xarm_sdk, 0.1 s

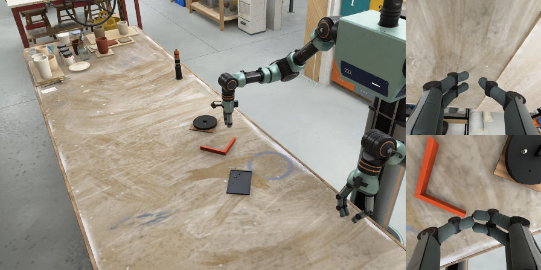R 448 -459 77, 0 0 -100, -40 -91 0, 0, tips 0 -7 129, 12 8 130, -12 5 130. L 500 359 226, 36 10 -93, -18 98 4, 17, tips 0 18 146, 12 -16 146, -12 -16 146. Base. Camera 1223 906 1108, -35 -75 -57, -89 46 -6
right.set_servo_cartesian([447.8, -459.1, 76.7, -180.0, -0.2, -23.8])
right.set_gripper_position(0)
right.move_thumb(0.0, -7.4, 129.5)
right.move_index(11.5, 7.8, 130.4)
right.move_middle(-11.5, 5.3, 130.4)
left.set_servo_cartesian([500.3, 359.4, 226.3, 177.7, 21.7, -170.3])
left.set_gripper_position(115)
left.move_thumb(0.0, 18.1, 145.9)
left.move_index(11.5, -16.0, 146.2)
left.move_middle(-11.5, -16.1, 146.4)
base.move(0.0, 0.0, 0.0)

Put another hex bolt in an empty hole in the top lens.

right.set_servo_cartesian([447.9, -459.4, 76.2, -179.9, -0.2, -23.8])
right.move_thumb(0.0, -7.5, 129.0)
right.move_index(11.5, 6.5, 130.0)
right.move_middle(-11.5, 4.6, 130.4)
left.set_servo_cartesian([500.4, 359.1, 226.2, 177.6, 21.6, -170.3])
left.move_thumb(0.0, 17.8, 145.8)
left.move_index(11.5, -15.2, 146.1)
left.move_middle(-11.5, -16.2, 146.3)
base.move(2.3, -54.7, 0.0)
